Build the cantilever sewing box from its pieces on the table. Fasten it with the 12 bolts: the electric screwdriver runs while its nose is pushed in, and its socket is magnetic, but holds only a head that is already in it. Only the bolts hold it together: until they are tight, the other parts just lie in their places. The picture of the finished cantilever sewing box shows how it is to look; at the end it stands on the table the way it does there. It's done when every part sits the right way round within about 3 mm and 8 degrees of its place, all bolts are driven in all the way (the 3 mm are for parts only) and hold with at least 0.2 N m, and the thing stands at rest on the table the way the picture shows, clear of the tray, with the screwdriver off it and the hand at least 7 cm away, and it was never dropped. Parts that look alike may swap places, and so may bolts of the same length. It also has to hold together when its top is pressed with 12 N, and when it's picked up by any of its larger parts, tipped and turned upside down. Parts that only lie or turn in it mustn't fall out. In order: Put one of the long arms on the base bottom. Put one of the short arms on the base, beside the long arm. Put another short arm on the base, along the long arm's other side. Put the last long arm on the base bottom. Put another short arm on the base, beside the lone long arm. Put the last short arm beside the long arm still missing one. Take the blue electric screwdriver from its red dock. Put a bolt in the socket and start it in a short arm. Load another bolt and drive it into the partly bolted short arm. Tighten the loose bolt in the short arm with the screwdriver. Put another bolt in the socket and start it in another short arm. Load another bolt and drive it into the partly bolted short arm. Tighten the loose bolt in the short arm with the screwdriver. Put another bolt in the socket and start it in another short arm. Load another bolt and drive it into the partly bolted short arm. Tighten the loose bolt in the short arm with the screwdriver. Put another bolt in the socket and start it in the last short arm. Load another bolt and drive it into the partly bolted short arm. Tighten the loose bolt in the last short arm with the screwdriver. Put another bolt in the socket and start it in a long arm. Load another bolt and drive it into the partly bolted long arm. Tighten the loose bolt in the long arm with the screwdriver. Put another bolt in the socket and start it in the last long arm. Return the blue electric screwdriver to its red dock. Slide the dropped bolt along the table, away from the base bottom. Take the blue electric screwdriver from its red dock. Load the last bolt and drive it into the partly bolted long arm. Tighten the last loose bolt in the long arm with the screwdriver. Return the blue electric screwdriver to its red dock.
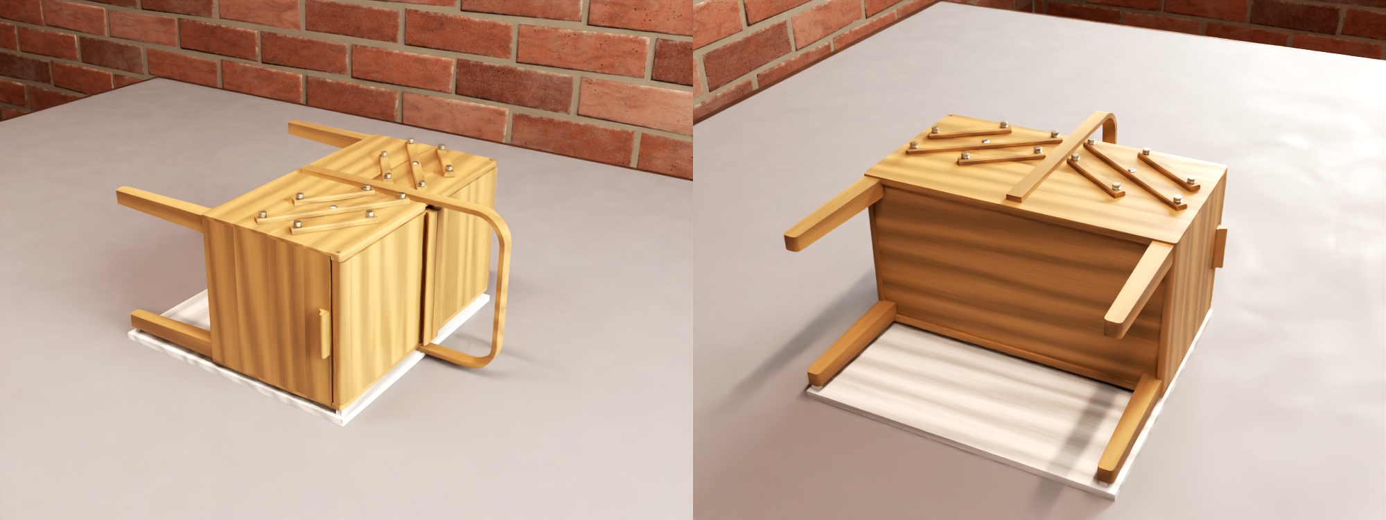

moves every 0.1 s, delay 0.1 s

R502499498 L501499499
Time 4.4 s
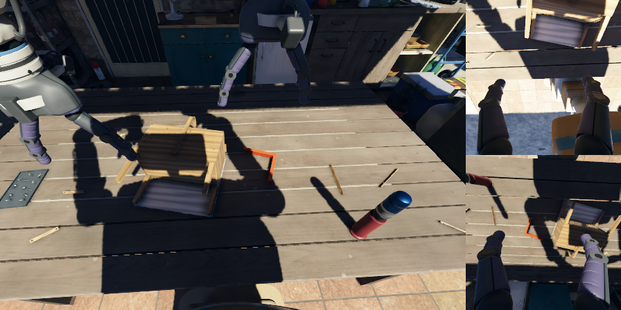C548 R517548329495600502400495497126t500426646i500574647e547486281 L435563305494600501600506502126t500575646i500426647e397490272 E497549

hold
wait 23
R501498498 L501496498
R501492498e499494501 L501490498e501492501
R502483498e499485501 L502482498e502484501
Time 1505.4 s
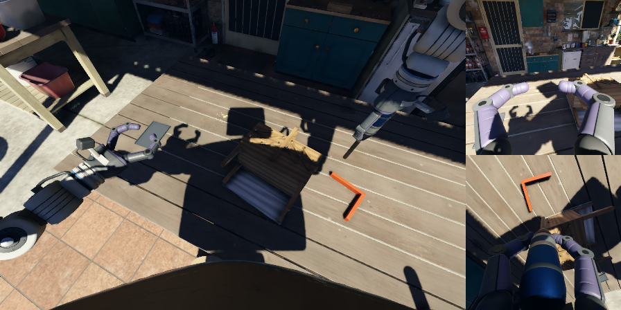C555 R587594337494600501412496453023t500479645i500519645e615508285 L444593338552499585585503448044t500531630i500470631e368563258 E500555

B495501430
B495501424
B494501421
B493502417
B494502416
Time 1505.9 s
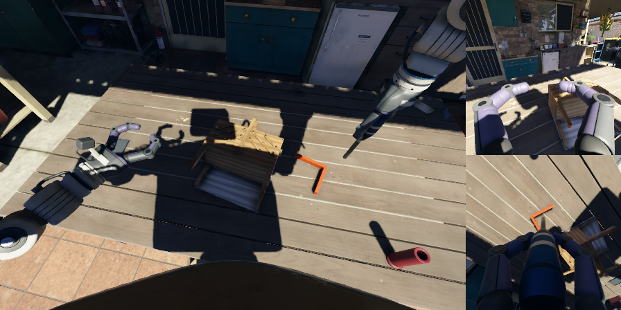C555 R587594337494600501412496453023t500479645i500519645e615508284 L444593337552499585585503448044t500531630i500470631e368563259 E500555

B494501418
B494501420
B494501425
B495501432
B496501438
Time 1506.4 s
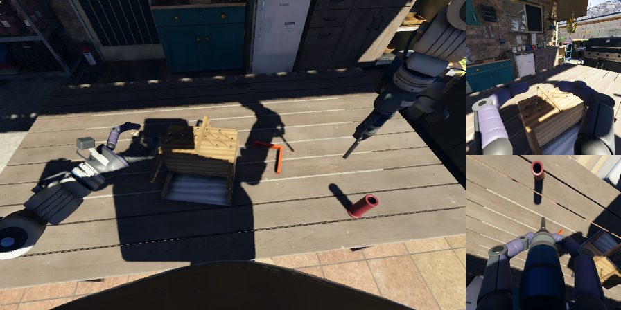C555 R587594337494600501412496453023t500479645i500519645e614508285 L444593338552499585585503448044t500531630i500470631e367563258 E500555

B496501445
B496501455
B497501467
B499500477
B500500488
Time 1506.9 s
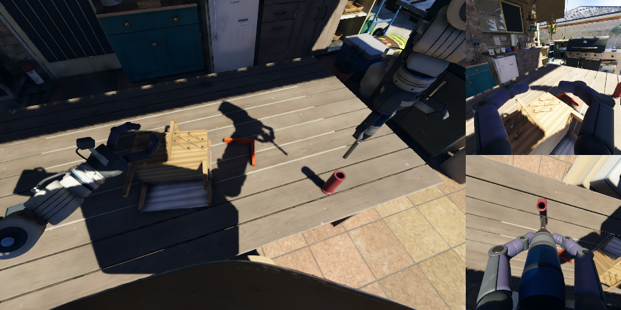C555 R587594337494600501412496453023t500479645i500519645e613508288 L444593338552499585585503448044t500531630i500470631e367563255 E500555

hold
hold
hold
hold
hold
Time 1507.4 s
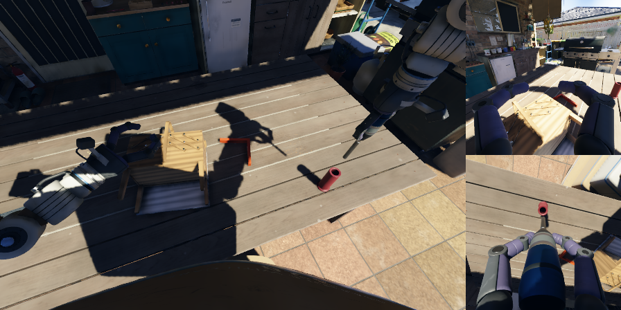C555 R587594337494600501412496452023t500479645i500519645e613508288 L444593338552499585585503448044t500531630i500470631e367563255 E500555

hold
hold
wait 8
R501501498
R501508498
R502516497
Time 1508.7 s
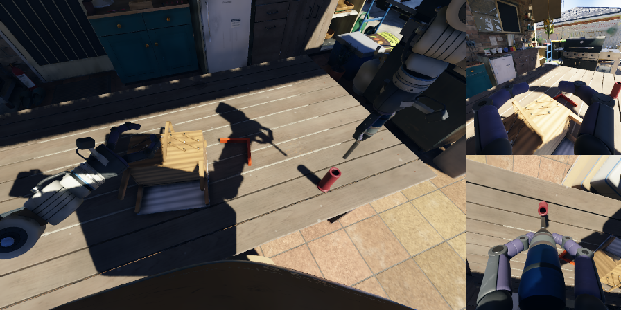C555 R588595337494600501412496453023t500479645i500519645e613508288 L444593338552499585585503448044t500531630i500470631e367563255 E500555

R503523496
R503527496
R503528497
R502528498
R501526498
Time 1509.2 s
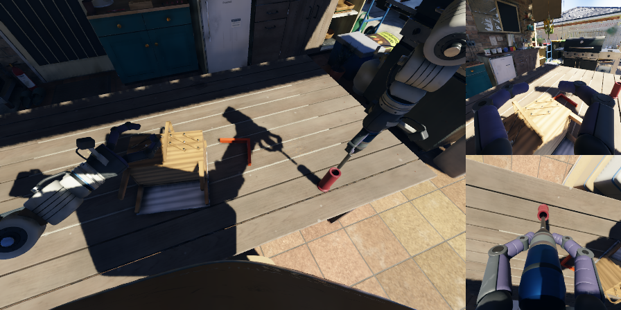C555 R589609336494600501412496453023t500479645i500519645e615516290 L444593338552499585585503448044t500531630i500470631e367563255 E500555

R500525499
R499525499
R499526499
R500525499
R500524499
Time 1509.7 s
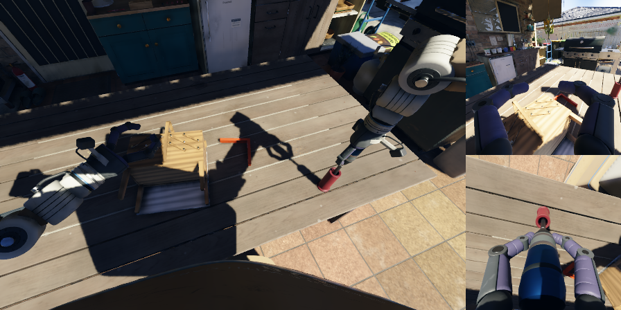C555 R589624336494600501412496453023t500479645i500519645e614525293 L444593338552499585585503448044t500531630i500470631e367563255 E500555

R500524498
R501522498
R501518498
R501511499
R500504499
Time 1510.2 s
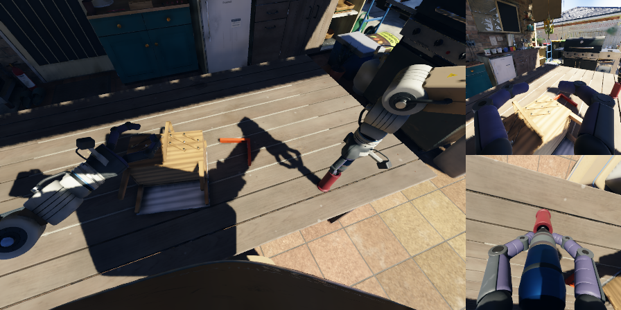C555 R589636335494600501412496452023t500479645i500519645e613533295 L444593338552499585585503448044t500531630i500470631e367563255 E500555

hold
hold
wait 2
R500499499
R500500499
R500501499
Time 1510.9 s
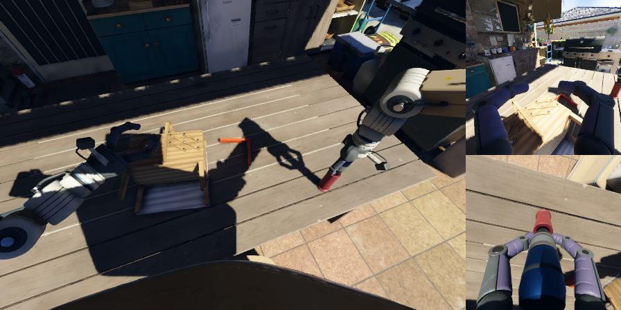C555 R589637336494600501412496453023t500479645i500519645e612534295 L444593338552499585585503448044t500531630i500470631e367563255 E500555

R500501499
R500502499
R500502499
R500501499
R500498499
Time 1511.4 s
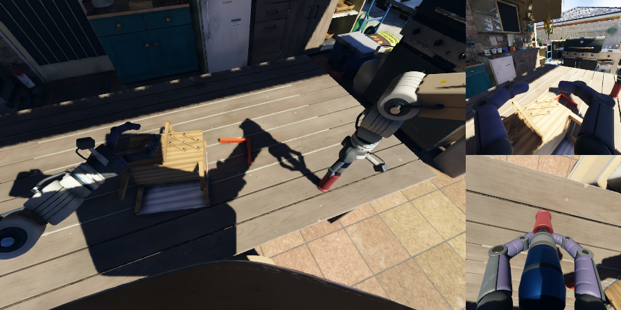C555 R589639336494600501412496453023t500479645i500519645e612535296 L444593338552499585585503448044t500531630i500470631e367563255 E500555

hold
Ri500471485
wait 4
Rt500512496i500483493
Rt500501500i500498500
R500499499t500498500i500502500
R500499499t500497500i500503500
hold
hold
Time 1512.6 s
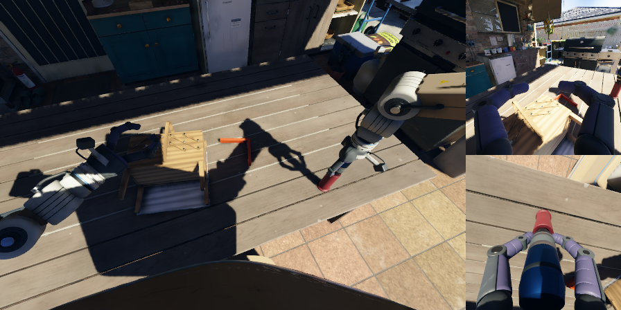C555 R589639336494600501412496453028t500476646i500521645e612535296 L444593338552499585585503448044t500531630i500470631e367563255 E500555

Rt500493500i500508501
Ri500508501
Ri500508501
hold
Rt500499500
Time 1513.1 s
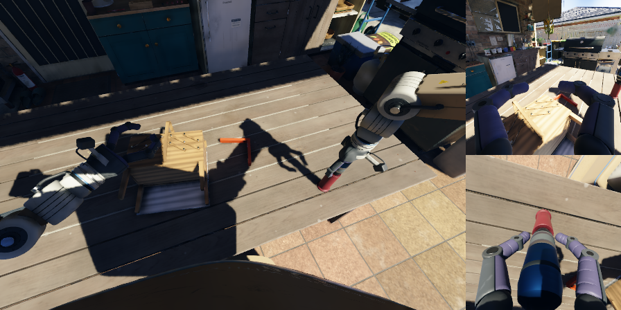C555 R589639336494600501412496453044t500469646i500529646e612535296 L444593338552499585585503448044t500531630i500470631e367563255 E500555

hold
Rt500492500i500508500
hold
hold
hold
hold
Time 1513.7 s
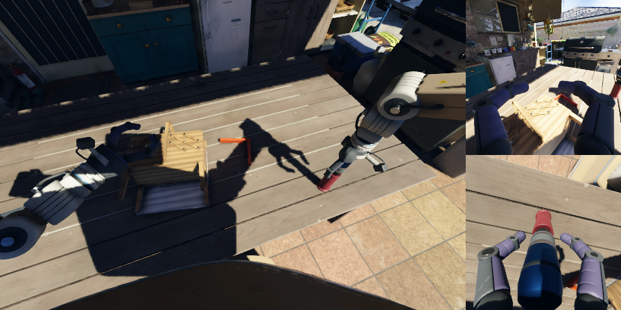C555 R589639336494600501412496453060t500461646i500538647e612535296 L444593338552499585585503448044t500531630i500470631e367563255 E500555

hold
R500495499
R500489499
R500480499
R500473498
R500467498
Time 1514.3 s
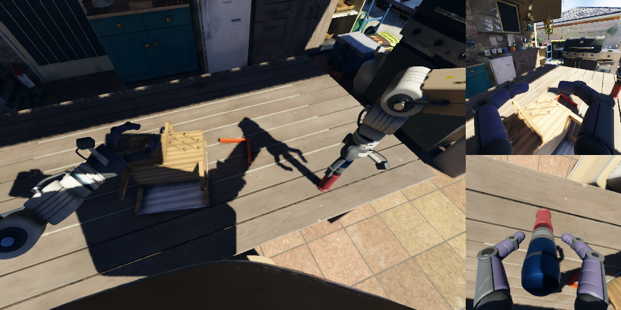C555 R589635336494600502412496452061t500460646i500538646e613533295 L444593338552499585585503448044t500531630i500470631e367563255 E500555

R501466498
R501466498499500500500
R500466498
R500465498
R500466498
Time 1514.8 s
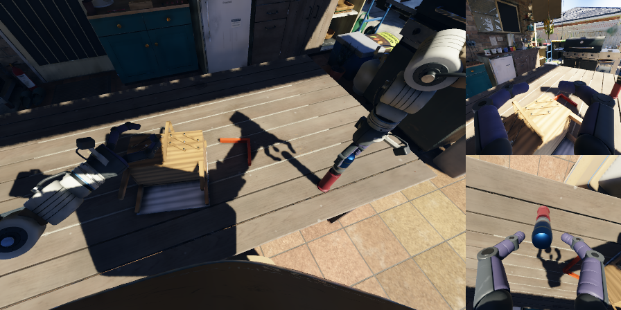C555 R589618335494600502412496453061t500460646i500539646e616523292 L444593338552499585585503448044t500531630i500470631e367563255 E500555

R500470499e497482497
R501476500
R501484499
hold
R500498499
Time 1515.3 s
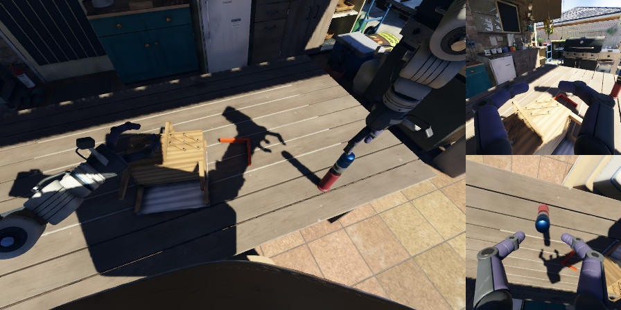C555 R589605335494600501412495453061t500460646i500539646e616516289 L444593338552499585585503448044t500531630i500470631e367563255 E500555

hold
hold
hold
hold
hold
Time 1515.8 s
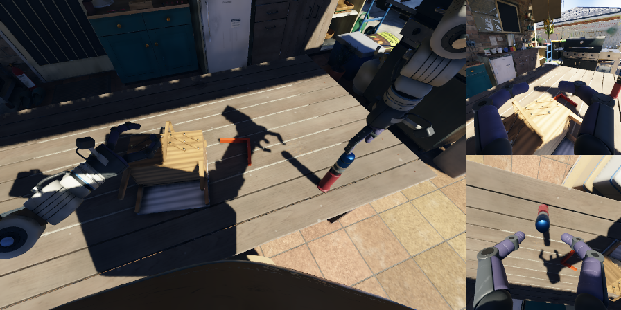C555 R589604335494600501412495453061t500460646i500539646e616515290 L444593338552499585585503448044t500531630i500470631e367562255 E500555

hold
hold
hold
hold
hold
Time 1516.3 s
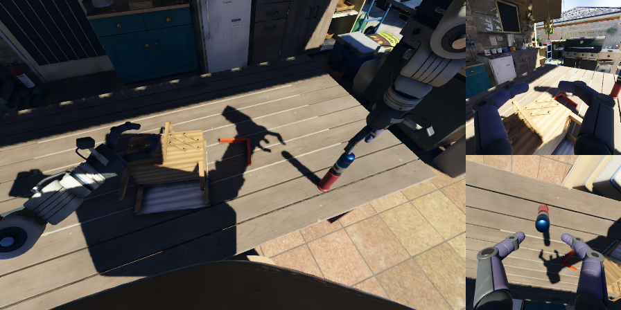C555 R589604335494600501412495453061t500460646i500539646e616515290 L444593338552499585585503448044t500531630i500470631e367562255 E500555

done
